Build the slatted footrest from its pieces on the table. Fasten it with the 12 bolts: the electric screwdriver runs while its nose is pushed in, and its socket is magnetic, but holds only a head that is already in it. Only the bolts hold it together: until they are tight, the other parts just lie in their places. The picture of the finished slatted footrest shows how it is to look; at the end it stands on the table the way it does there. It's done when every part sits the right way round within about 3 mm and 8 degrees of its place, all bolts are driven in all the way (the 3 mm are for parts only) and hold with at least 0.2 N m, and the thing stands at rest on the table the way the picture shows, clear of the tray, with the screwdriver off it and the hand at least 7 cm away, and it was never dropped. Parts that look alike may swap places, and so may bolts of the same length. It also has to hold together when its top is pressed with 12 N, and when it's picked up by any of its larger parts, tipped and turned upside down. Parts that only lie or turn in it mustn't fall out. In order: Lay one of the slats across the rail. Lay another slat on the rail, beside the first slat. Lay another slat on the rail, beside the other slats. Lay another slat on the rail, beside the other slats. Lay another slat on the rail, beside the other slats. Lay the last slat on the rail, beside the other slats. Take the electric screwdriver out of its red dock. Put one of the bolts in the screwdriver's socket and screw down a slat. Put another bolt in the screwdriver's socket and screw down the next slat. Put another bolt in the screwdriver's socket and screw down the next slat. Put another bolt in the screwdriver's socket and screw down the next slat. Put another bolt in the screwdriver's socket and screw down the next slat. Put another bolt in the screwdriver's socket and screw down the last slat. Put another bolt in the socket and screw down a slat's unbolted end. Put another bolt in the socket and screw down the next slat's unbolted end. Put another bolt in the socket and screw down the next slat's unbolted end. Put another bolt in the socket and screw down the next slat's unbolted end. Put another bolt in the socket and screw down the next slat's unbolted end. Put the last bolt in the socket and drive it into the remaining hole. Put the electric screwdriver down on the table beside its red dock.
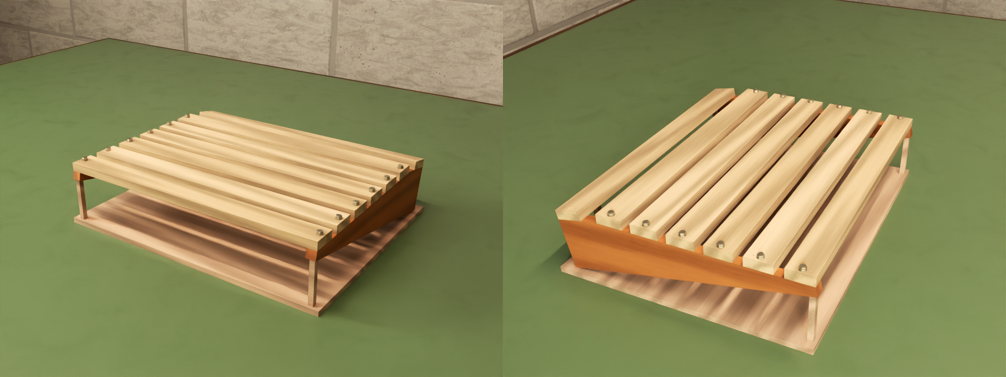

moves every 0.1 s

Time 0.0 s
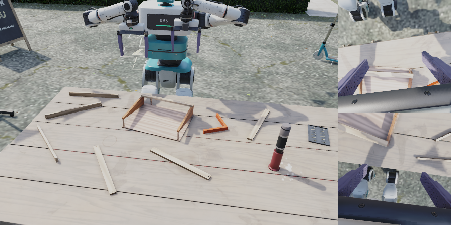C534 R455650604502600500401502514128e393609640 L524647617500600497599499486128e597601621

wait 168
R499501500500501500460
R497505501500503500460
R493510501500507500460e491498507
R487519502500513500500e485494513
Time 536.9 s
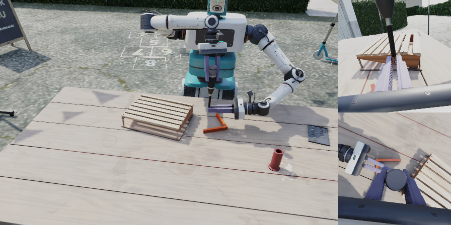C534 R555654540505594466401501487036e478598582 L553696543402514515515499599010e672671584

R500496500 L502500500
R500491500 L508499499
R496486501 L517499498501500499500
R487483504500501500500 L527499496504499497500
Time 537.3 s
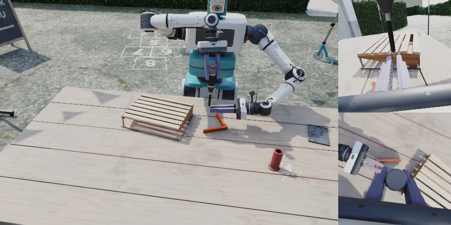C534 R554651540505594466401501487036e478597583 L557696543402515515515498599010e674670585

R474485508500502500500e478493515 L536500493509497492500
R461492513499503500500 L544503491515495486500
R453498516500504500500 L549505490519493483500
R451501516500504500500 L552506490521492481500e524462506
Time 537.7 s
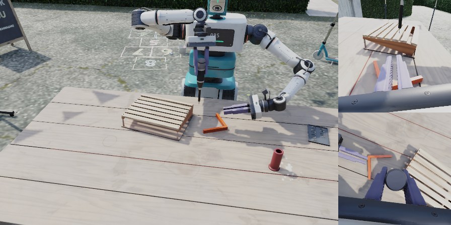C534 R539648545505593465400502491036e464596591 L575697539405529512505476597010e685658588

R451502516501504500500 L553506490521491481500
R451502515501504500500 L553505490521489481500
R451501514501504501500 L552506491521487481500
R451501515500504501500e469512538 L551505490521485481500
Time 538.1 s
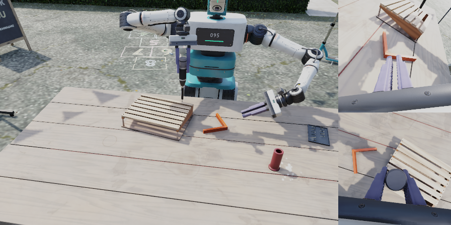C534 R517649551503594465400502497036e448602605 L598699535415552510479449583010e693645592

R451501516500504500500 L551505490520484482500
R451501516500504500500 L549505490519482483500
R451501516501504501500 L548505490518480483500
R451500515500504501500 L548505490517479483500
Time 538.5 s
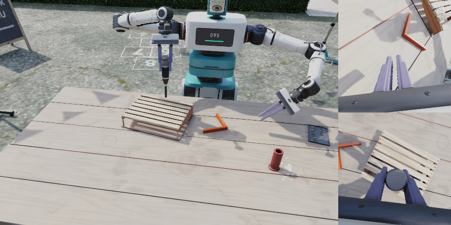C534 R498650557501593464400502502036e436610623 L618701531427568507449438559010e696638596

R451500515500504500500 L547504491516478484500
R451500515500504500500 L545504491514477484500
R451500515500504501500 L545504491513476485500
R451500515500504501500 L545504491513475486500
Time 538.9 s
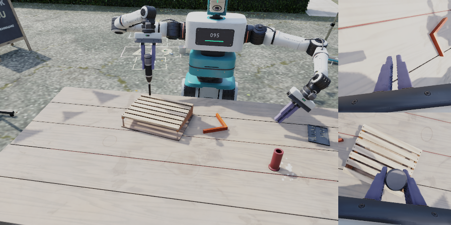C534 R476650563499593464400502508036e431619642 L638703527443582502420444523010e698634599

R455503514501504500500 L544503491512474486500
R462509511501503500500 L543503492511473486500
R474512508500502501500 L542503492509473487500
R488512504 L542503492508472488500
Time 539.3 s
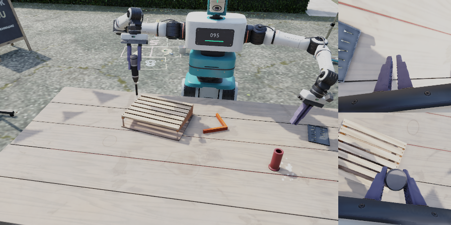C534 R457654569497594465401502512036e431624655 L660704523463593498410464474010e698633599

R497509501 L542502492508472488500
R501504500 L541502492507472488500e498495496
Re500500501 L540502493506471488500
L541502494506471488500e497498492
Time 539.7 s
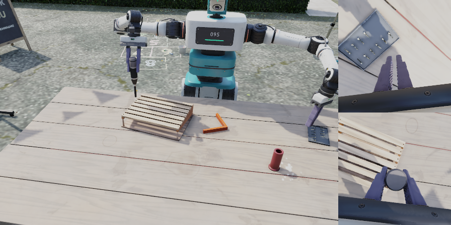C534 R456657569497594465401501513036e431625657 L678705520481598496426483435010e698631598

L538506495506473489500
L532510495505477490500
L524516498504484492500
L512516499502492496500
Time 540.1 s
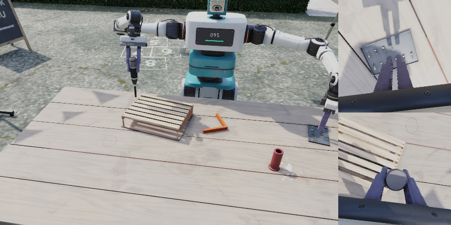C534 R456657569497594465401501513036e431625656 L692709519496600500451498413010e695632593

L503512500
hold
hold
hold
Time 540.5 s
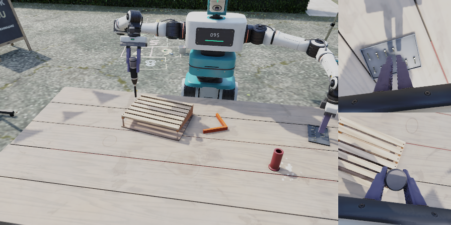C534 R456657569497594465401501513036e431625656 L692712519497600501453499412010e695633592

hold
hold
hold
hold
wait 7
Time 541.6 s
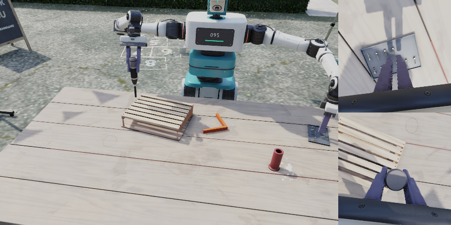C534 R456657569497594465401501513036e431625656 L692712519497600501453499412010e695633592

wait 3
R500500501
R500502502
R500503502
R500503502
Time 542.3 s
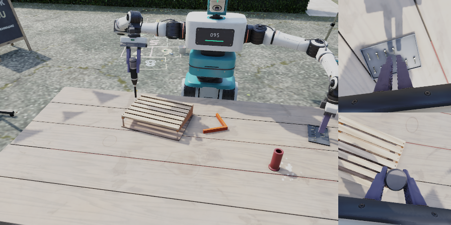C534 R456658569497594465401501513036e431625657 L692712519497600501453499412010e695633592

R500503500
R500502499
R500500501
R501499502
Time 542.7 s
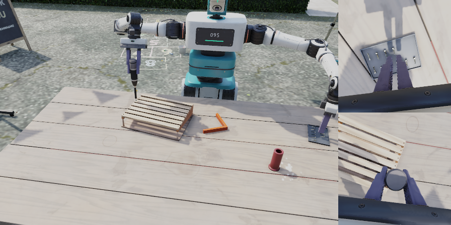C534 R456659569497594465401501513036e431626658 L692712519497600501453499412010e695633592

R500499502
R498499500
R499499499
R502499500
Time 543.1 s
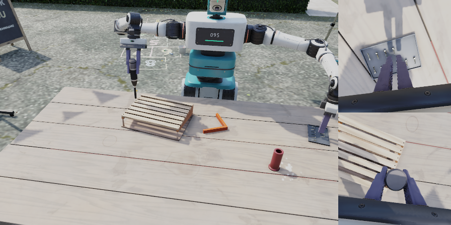C534 R456659570497594465401502513036e431626658 L692712519497600501452499412010e695633592

R501499501
R499499501
R499499500
R501499498
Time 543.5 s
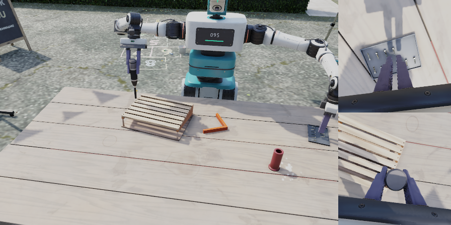C534 R456660570497594465401502513036e431626658 L692712519497600501452499412010e695633592

R502499500
R500499503
hold
R500500500
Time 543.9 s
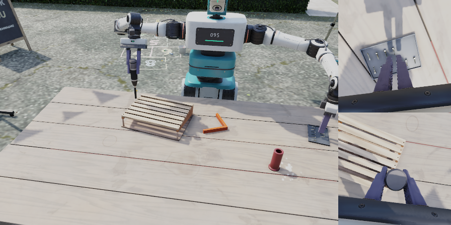C534 R456660570497594465401502513036e431626659 L692712519497600501452499412010e695633592

R501502498
R500503499
R500503500
R500503500
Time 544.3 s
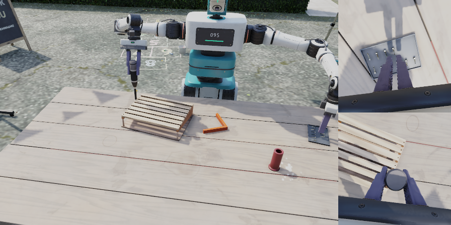C534 R456661570497594465401501513036e431626659 L692712519497600501452499412010e695633592

R500504500
R500505500
R500505500
R500498500
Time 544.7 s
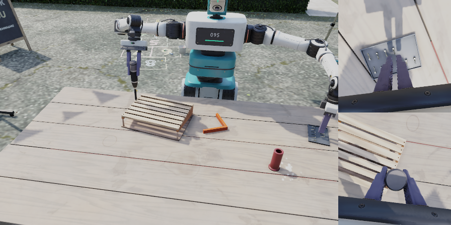C534 R456662570497594465401501513036e431626659 L692712519497600501453499412010e695633592

hold
hold
hold
hold
